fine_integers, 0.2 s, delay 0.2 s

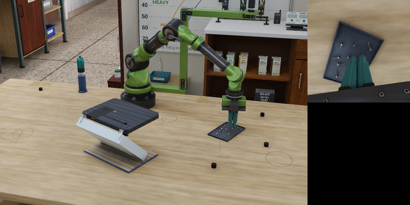R 189 469 34, 2 1 -100, -14 99 0, 6. Camera 1824 575 840, -88 -24 -40, -26 97 -1
18907,46919,3407,-2227,31163,65,612

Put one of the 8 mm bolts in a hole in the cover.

20704,44566,11354,-475,31058,1120,34
